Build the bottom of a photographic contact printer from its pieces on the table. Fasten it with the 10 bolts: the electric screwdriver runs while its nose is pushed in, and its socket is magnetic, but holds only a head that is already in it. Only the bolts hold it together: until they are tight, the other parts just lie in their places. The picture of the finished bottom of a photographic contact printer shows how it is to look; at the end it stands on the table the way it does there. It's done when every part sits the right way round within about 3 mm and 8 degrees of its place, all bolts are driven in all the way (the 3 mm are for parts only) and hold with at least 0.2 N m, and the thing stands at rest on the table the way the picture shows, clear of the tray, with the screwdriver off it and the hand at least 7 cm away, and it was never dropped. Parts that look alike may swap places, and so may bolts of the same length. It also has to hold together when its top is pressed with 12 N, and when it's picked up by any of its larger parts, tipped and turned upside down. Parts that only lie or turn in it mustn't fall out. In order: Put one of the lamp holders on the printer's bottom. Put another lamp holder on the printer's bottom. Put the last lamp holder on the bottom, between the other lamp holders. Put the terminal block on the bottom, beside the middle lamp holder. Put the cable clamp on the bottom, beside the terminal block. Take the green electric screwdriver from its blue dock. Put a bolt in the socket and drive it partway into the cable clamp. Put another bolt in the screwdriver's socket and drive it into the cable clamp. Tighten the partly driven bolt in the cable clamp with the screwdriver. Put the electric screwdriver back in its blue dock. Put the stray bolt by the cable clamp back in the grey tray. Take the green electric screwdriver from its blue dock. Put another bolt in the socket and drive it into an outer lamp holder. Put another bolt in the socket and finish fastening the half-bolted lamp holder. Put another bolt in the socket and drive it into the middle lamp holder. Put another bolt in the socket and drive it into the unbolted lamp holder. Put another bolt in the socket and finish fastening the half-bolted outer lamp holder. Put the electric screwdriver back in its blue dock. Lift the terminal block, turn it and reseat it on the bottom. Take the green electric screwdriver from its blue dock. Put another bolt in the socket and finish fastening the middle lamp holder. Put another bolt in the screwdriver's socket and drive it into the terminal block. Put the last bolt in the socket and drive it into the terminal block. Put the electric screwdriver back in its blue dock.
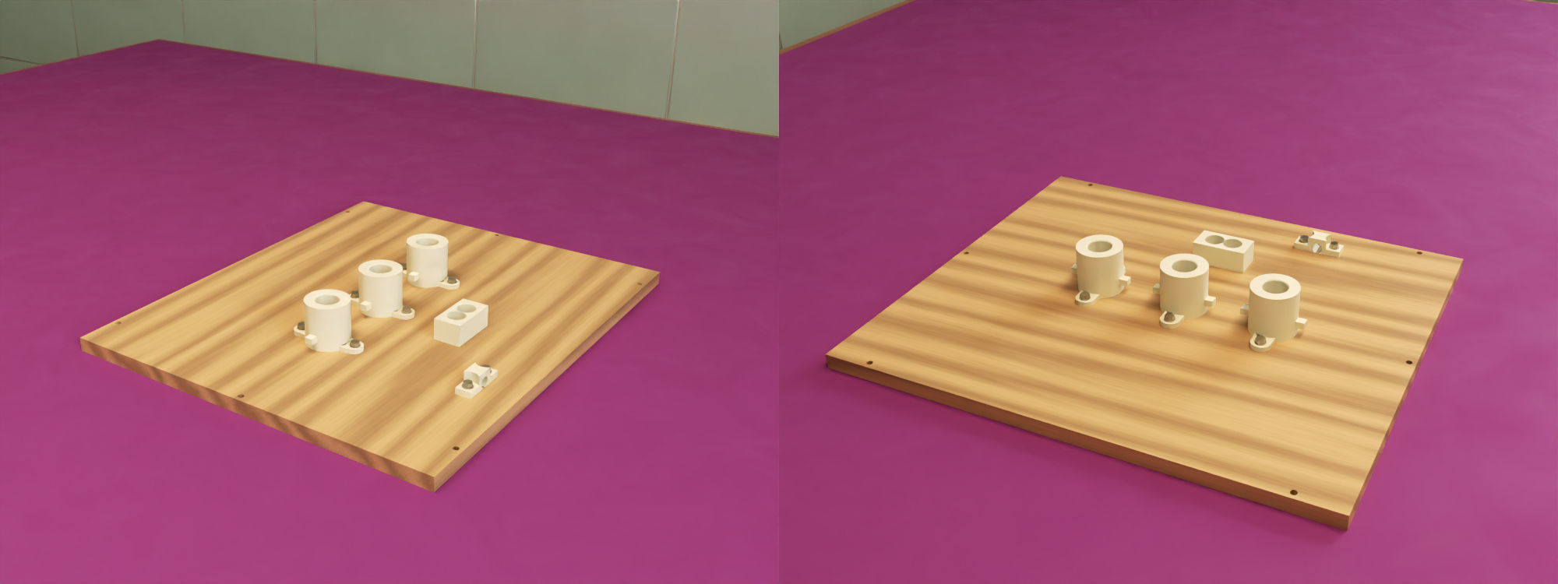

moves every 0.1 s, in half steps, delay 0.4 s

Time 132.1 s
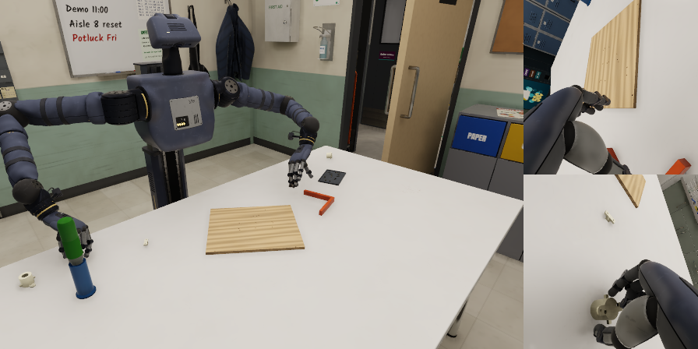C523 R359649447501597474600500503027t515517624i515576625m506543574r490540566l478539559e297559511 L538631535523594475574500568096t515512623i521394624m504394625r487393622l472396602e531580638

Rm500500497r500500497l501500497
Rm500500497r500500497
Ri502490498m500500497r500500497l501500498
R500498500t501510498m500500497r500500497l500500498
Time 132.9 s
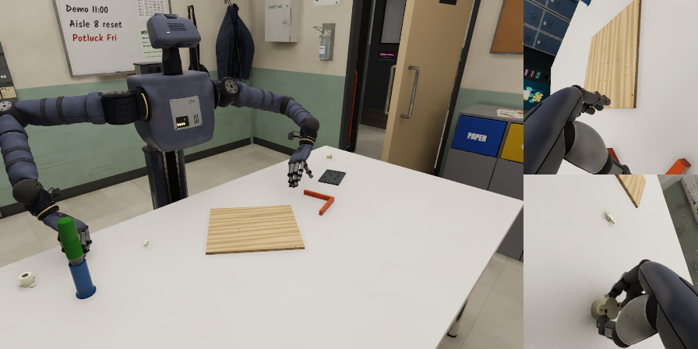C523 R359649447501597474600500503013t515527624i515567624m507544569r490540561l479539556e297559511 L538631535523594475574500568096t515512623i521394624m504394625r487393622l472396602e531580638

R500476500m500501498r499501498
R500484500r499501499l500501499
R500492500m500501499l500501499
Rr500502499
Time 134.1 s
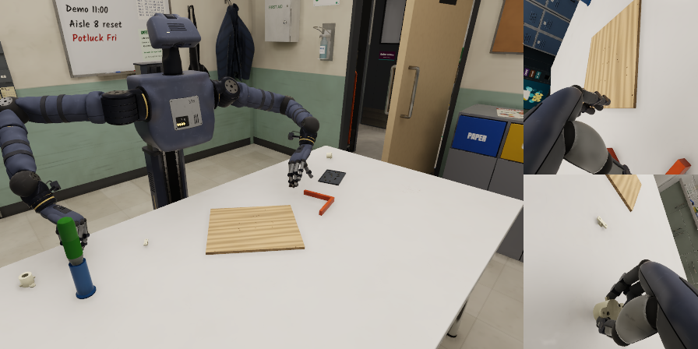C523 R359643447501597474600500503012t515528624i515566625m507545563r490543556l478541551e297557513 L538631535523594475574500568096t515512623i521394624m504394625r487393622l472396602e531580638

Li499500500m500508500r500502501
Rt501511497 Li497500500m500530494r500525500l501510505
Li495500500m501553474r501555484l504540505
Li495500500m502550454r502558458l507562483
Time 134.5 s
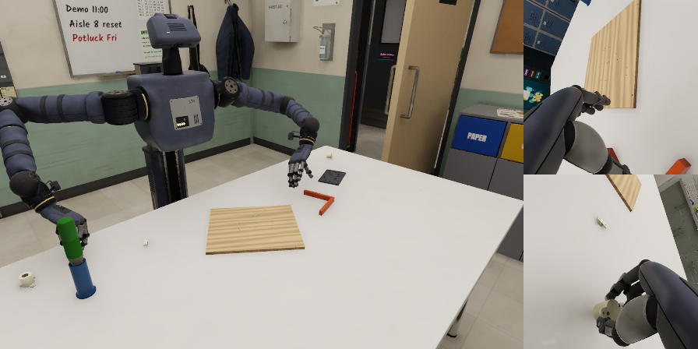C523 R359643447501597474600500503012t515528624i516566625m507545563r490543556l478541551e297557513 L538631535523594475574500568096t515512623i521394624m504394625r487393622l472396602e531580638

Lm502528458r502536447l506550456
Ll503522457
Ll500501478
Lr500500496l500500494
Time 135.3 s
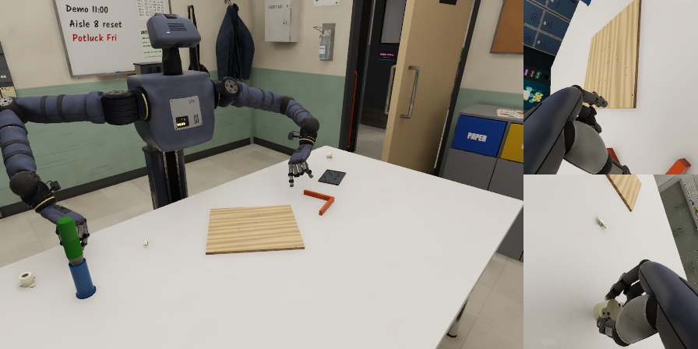C523 R359643447501597474600500503012t515529624i516566625m507545563r490543556l478541551e297557513 L538631535523594475574500568072t515512623i515395624m506456575r490460567l478462563e531580638

hold
Rt501511497i501489497
hold
hold
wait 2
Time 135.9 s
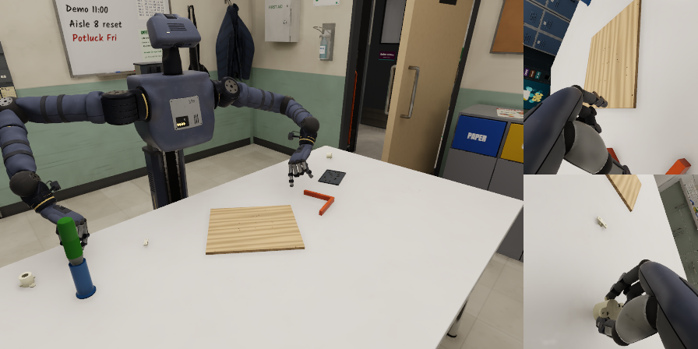C523 R359643447501597474600500503012t516528624i516566625m507545563r490543556l478541551e297557513 L538631535523594475574500568072t515512623i515395624m506456574r490460566l479461561e531580638

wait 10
R505498497 L497498499500498504500t500498501i500502501
R514494493501502502500 L495496496503494510500
R529486483505506504500 L490494489507488517500t500495501i500507501
R544478472506510508500 L483490484511482526500t500494501i500504501
R560470464508512507500 L478486480515476537500t500487501i500510501
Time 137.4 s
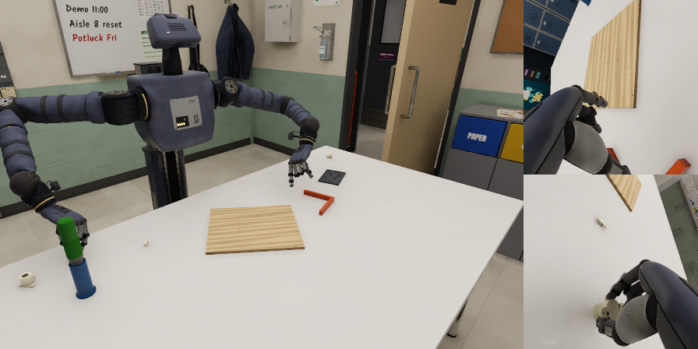C523 R359643447501597474600500503012t516528624i516566625m507545563r490543556l478541551e297557513 L538631535523594475574500568072t515512623i515395624m506456574r490460566l479461560e531580638

R573466458508516507500 L475486477519472544500i500506500
R583464459510516506500e530496419 L470486473520468548500i500512500
R590462469511516503500 L470486473521466550500t500495499i500510500
R592462477510516497500 L470484473521468550500t500491499i500512500
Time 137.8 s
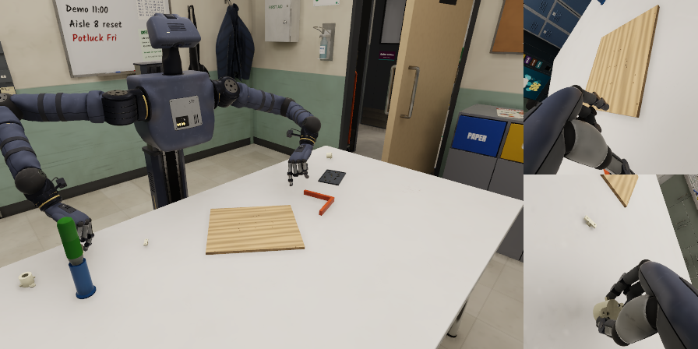C523 R366640443495597478600504497012t516528624i516566625m507545563r490543556l478541551e298553505 L535630533510598482566506575063t515507624i515401625m506456574r490460566l479461560e532581635

R594468485510516493500 L471482470523468549500t500490500i500509500
R597472492508516489500t500510497 L474484468527468547500t500490500i500504500
R599474496507514487500 L475486465531470547500t500497500i500504500
R599474500509514486500 L476486463531470547500t500498500
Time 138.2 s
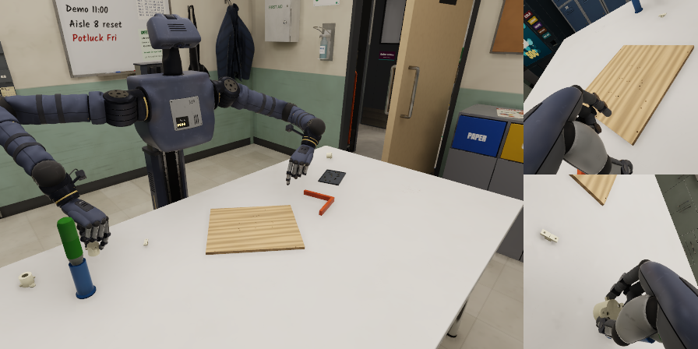C523 R384632435490598486599508487012t516528624i516566625m507545563r490543556l478541551e304551488 L528627528477597496542513590044t515495625i515415626m506456574r490460566l479461560e534586628

R598474503511514486500 L477488465533472546500t500502500i500501500e506508459
R597474508511514483500 L479490464535472545500t500491499i501510499m500500499r500500499l500499498
R595476518513514482500 L481488463535472545500t501479496i502521495m500500497r500500497l501500497
R593476526517514480500 L484488461536472544500t502473494i503524493m500500497l501500497
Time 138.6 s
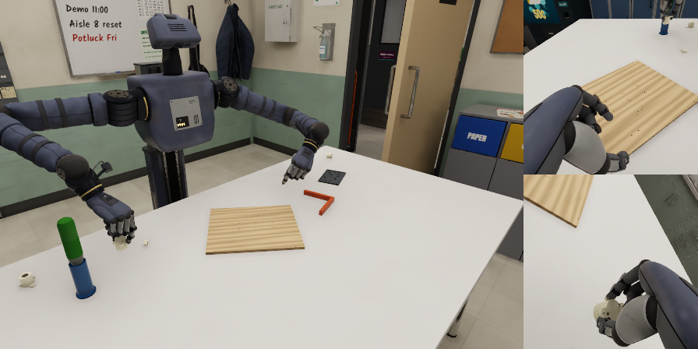C523 R405626434496600493597502476012t515528624i516566625m507545563r490543556l478541551e312555475 L521623522445583506517504598031t515485625i515423626m506456574r490460566l479461560e535590620

R592476533519514476500 L486488460539472541500t500506501i499490501m500500501r500500501l500500501
R589478537521514476500 L489488456541474540500t499516503
R590478539521512476500e548508466 L490486455541474540500
R589478537521512476500 L492486454543474539500m500500501
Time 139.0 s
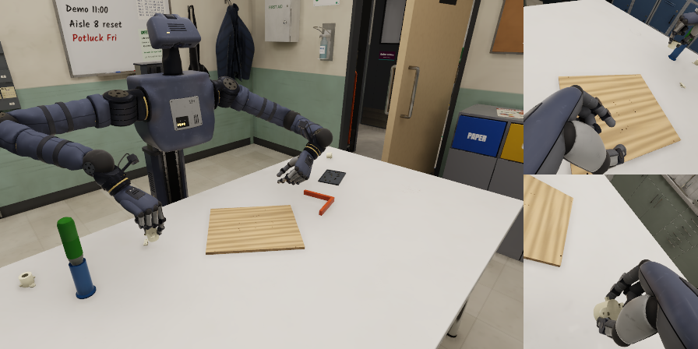C523 R426621437508600502594493466012t515528624i516566625m507545563r490543556l478541551e322558464 L515619514419558510499481598009t516471622i517439623m506456572r490460564l479461558e536592611

R591478536521514476500 L495486455544474538500
R589478537526514475500t501510498 L498488456546474537500
R588478540531514473500e556526473 L503484453545474535500
R586478543536516470500 L506484452547474534500e506490459
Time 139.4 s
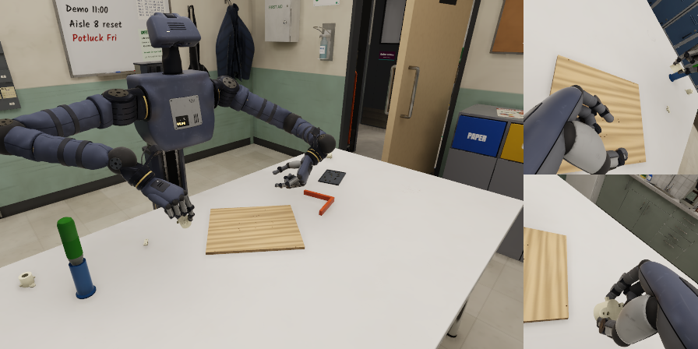C523 R446616445526595515588483456012t515528624i516566625m507545563r490543556l478541551e332561456 L513615504404528506491450586026t515481624i515425625m506456574r490460566l478461559e536593601

R581474548542516467500 L508484451548474531500
R576474551545516465500 L506482452546476528500
R574478552547516464500 L498484456541478526500
R570482547545514465500 L490486460534482523500
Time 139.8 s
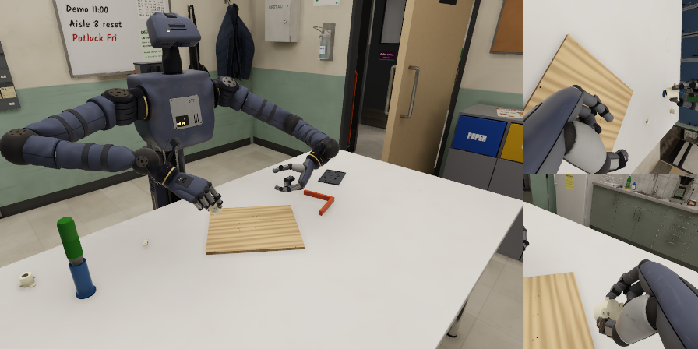C523 R466611454545584530579478443012t515528624i516566625m507545563r490543556l478541551e343566450 L512612494400502492494422563027t515483624i515424625m506456574r490460566l478461559e535592592

R562486542541514470500 L481488467524486517500
R549490533531512477500 L471488475516492510500
R533492524521508484500 L467490484506496503500
R518494513512504489500 L468492487
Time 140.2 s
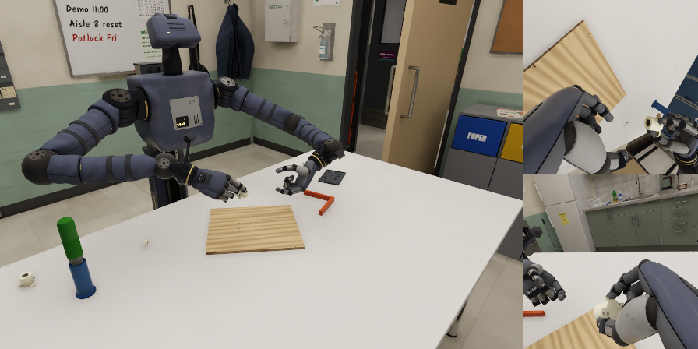C523 R483605465567557547567481428012t515528624i516566625m507545563r490543556l478541551e354580448 L513608483404487474503406534027t515483624i515424625m506456574r490460566l478461559e536589583

R507498505506502495500 L478496491
R503500501 L487498496
hold
hold
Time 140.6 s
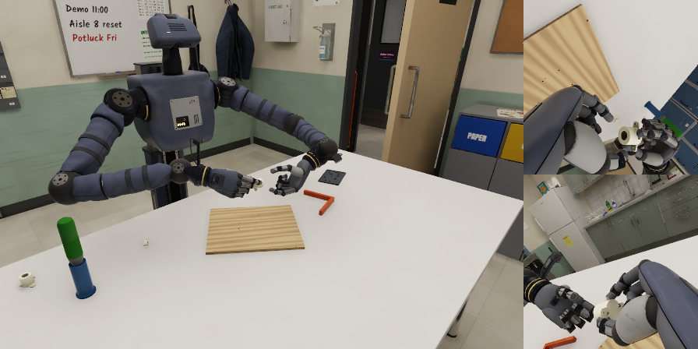C523 R493602472578536552559487420012t515528624i516566625m507545563r490543556l478541551e362598454 L507605478407484467508404525027t515483624i515424625m506456574r490460566l478461559e535589580

hold
hold
hold
hold
Rt502510497
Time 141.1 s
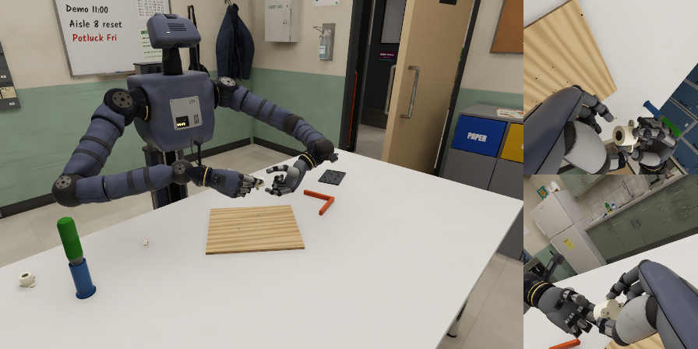C523 R494602472578534552558488420012t515528624i516566625m507545563r490543556l478541551e363601455 L505605477407484467508404526027t515483624i515424625m506456574r490460566l478461559e535589579

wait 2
L497500499500498500500
L493500499500496500500
L488500499499494498500
Rt500510498 L485502497499494498500
L482502496497492499500e503500510
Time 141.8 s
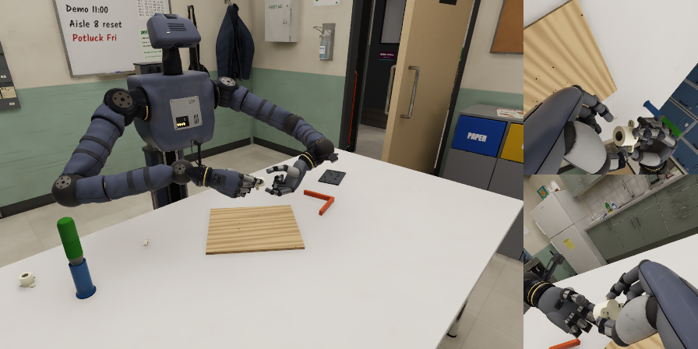C523 R494602472578534552558488420012t516528624i516566625m507545563r490543556l478541551e363601455 L505605477407484467508404526027t515483624i515424625m506456574r490460566l478461559e535589579

L479500495497492499500
L481498494
L484498495500498500500
L487498496
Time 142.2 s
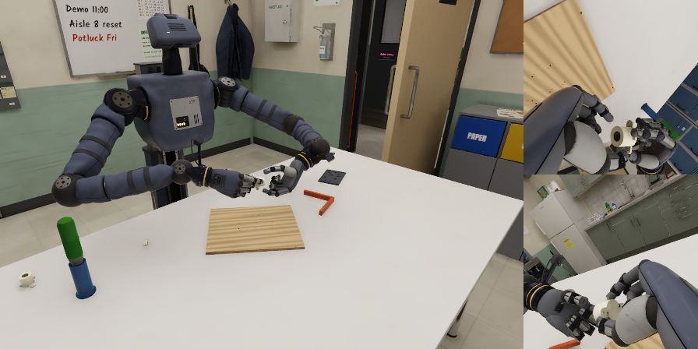C523 R494602472578534552558488420012t516528624i516566625m507545563r490543556l478541551e363601455 L502605476408484463506404527027t515483624i515424625m506456574r490460566l478461559e535590581

L492498497
Rt501510497 L495498498
hold
Ri501488496
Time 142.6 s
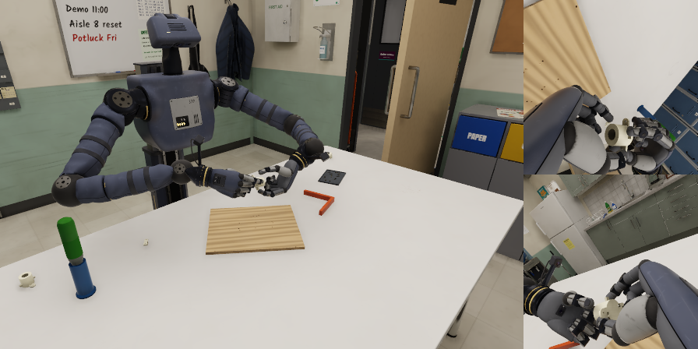C523 R494602472578534552558488420012t515528624i516566625m507545563r490543556l478541551e363601455 L498605475410484460505404528027t515483624i515424625m506456574r490460566l478461559e535590582

L500500500t500495500i500503500
Lt500489500i500510500
Ri502490497 Lt500495500i500504500
Lt501492499i501508499m500500497r500500498l501500498
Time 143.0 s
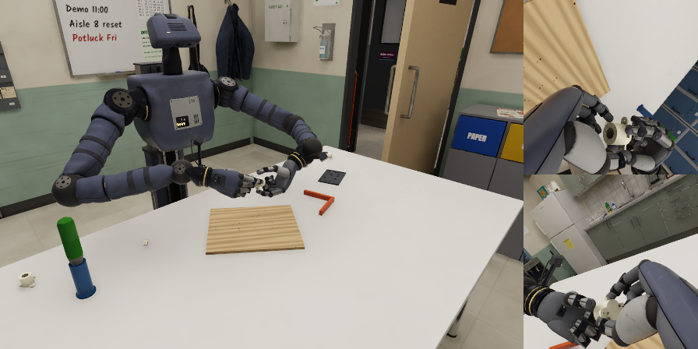C523 R494602472578534552558488420012t515528624i516566625m507545563r490543556l478541551e363601455 L497605475409484460504404528027t515483624i515424625m506456574r490460566l478461559e535590582

Lt501487497i502512497r500500497
Lm500500497l501499497
Lm500500497r500500497
Li501510497m500500497r500500497l501500498
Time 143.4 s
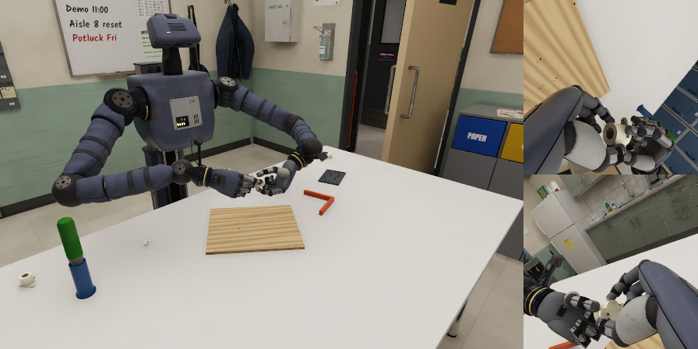C523 R494602472578534552558488420012t515528624i515565625m507545562r490543556l478541551e363601455 L497605475409484460505404528017t515475624i515430625m506456574r490460566l478461559e535590582

Lm500500497l500500498
Lt501489497m500500497r500500497l500500498
Rt502511498 Li501510498m500500497l500500498
Lm500500497r500499497l500499498
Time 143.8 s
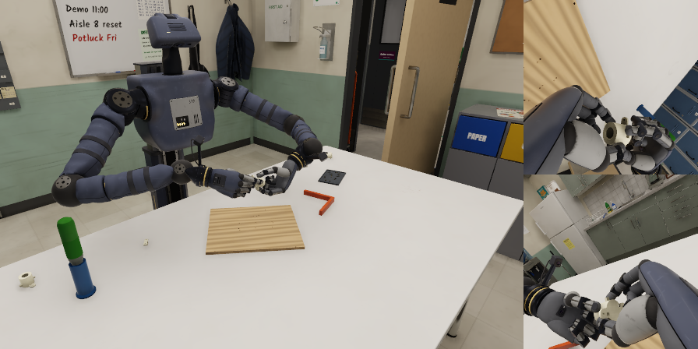C523 R494602472578534552558488420012t515528624i516565625m507545563r490543556l478541551e363601455 L497605475409484460505404528013t515473624i516433625m506456570r490460562l479460556e535590582

Lm500500497l500499498
Lm500499498l500499498
Rt501508498i501492498 Lr500499499
Rt500502500i500498500 Lm500499499l500499499
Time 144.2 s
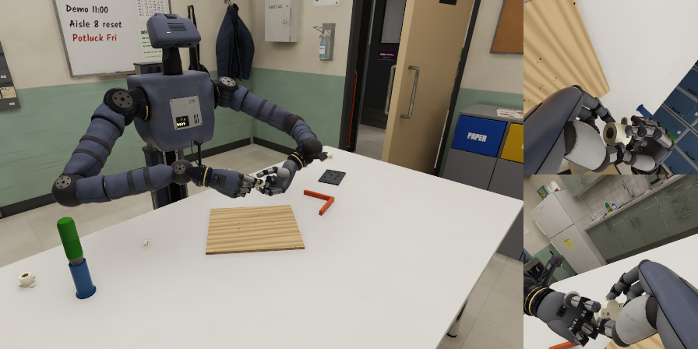C523 R494602472578534552558488420012t515528624i516565625m507545563r490543556l478541551e363601455 L497605475409484460505404528013t515473624i516433625m507456566r490460559l479460553e535590582

Rt500499500i500501500 Lr500499499
Rt500498500i500502500 L500500500r500499499
Rt500497500i500503500 Lr500499499
Rt500495500i500504500m500500501
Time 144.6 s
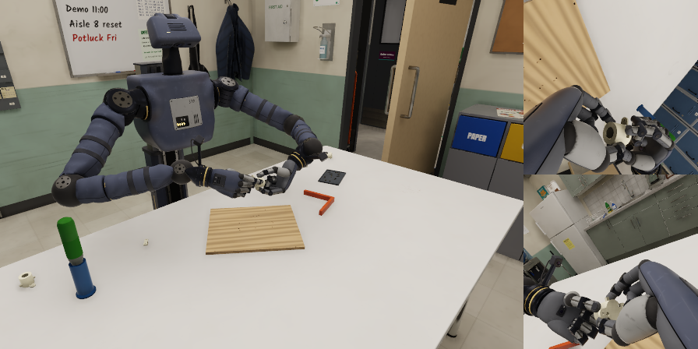C523 R494602472578534552558488420012t515528624i516566625m507545562r490543556l478541551e363601455 L497605475410484460505404528013t515472624i516433625m507455563r490459557l478459551e535590582

Rt500492500i500507500m500499505r500498504l500499504
Rm500498507r500499504l500499503
Rm500498507r500500505l501498506
Ri500502500m500500506r500499505
R498500501m500501504r500499505l501499504
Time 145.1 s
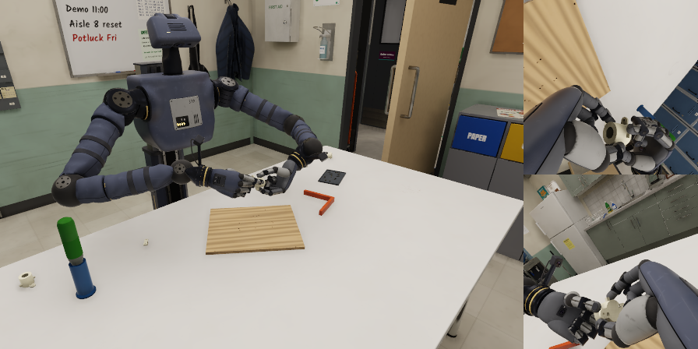C523 R494602472578534552558488420018t515524624i515569625m507545563r490543556l478541551e363600455 L498605475409484460505404528013t515472624i516433625m507455563r490457556l478458551e535590582

R495498498m500501503r500499503l500500502
R487494493r500500502
R477490487l500500501
R471488483
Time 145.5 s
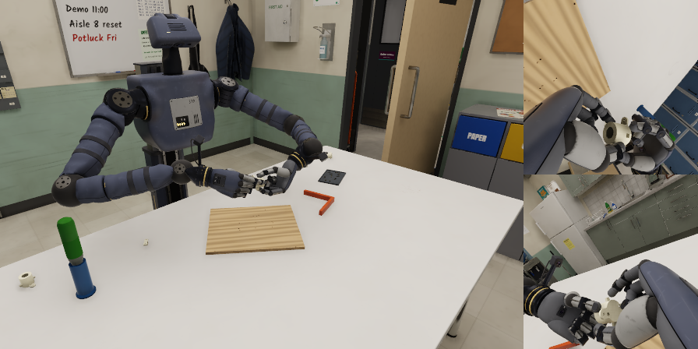C523 R494602472578534552558488420026t515518624i515575625m507543571r490541562l479539557e363601455 L497605475410484460505404528013t515472624i516433625m507455563r490457556l478458551e535590582

R470488482
R472490481 Li501511497
R479492486e478472491
R487494493
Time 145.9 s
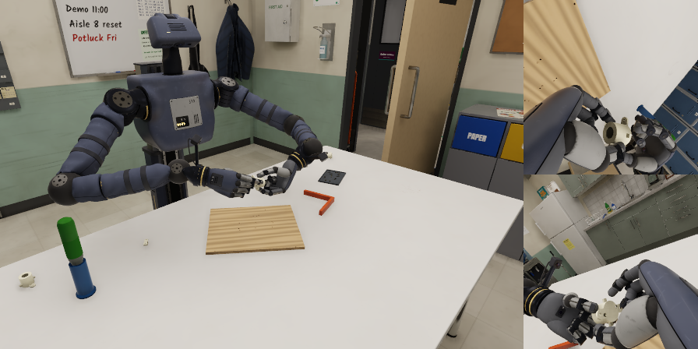C523 R491601471578534552558488420027t515518624i515576625m507544574r490540566l479539559e360599455 L498605475410484460505404528013t515472624i516433625m507455563r490457556l478458551e535590582

R494496497
hold
hold
hold
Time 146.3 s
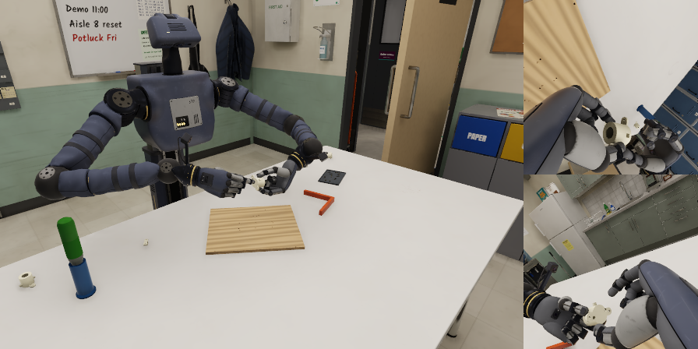C523 R486599467579534552558488420027t515518624i515576625m507544574r490540566l479539560e354593454 L497605475409484460505404528013t515472624i516433625m507455563r490457556l478458551e535590582

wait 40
Lt500490498
R495494496496500505500 L497502504500502496500
R489484488488500508500 L495504507499506489500
R480470474479502516500 L489508513499514480500
R471458466470502525500 L480512517500520469500t501489497
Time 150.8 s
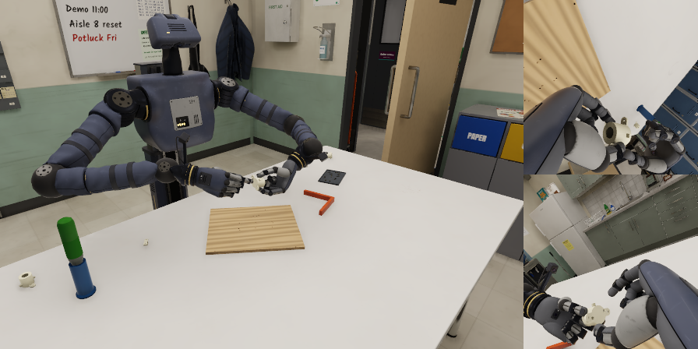C523 R485598466578534552558488420027t515518624i515576625m507544574r490540566l479539560e353592453 L497605475409484460505404528013t515472624i516433625m507455563r490457556l478458551e535590582

R459446456462500531500 L474516523499526460500
R450442452455498539500 L473518530500532453500
R444444448452494543500 L474520532500534448500
R438450446455488544500 L479522529499534446500
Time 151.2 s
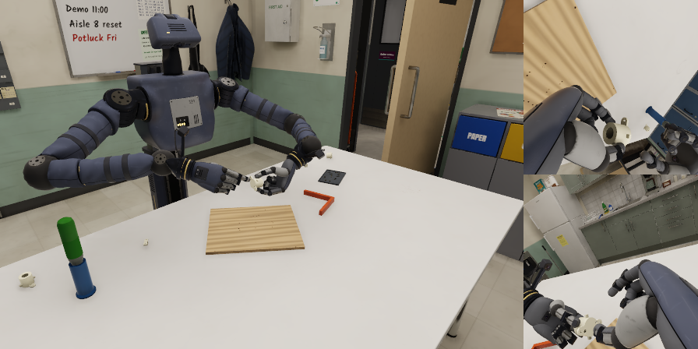C523 R482594462575546547559484421027t515518624i515576625m507544574r490540566l479539560e352585451 L496607477406494467496404528014t515473624i516433625m507455563r490457556l478458551e536589582

R432460447458480544500 L489522526499534446500e507456478
R430468453462472544500 L497522524499534446500
R426480457466464543500 L504522521498534445500
R421490460470458538500 L509524518498532445500
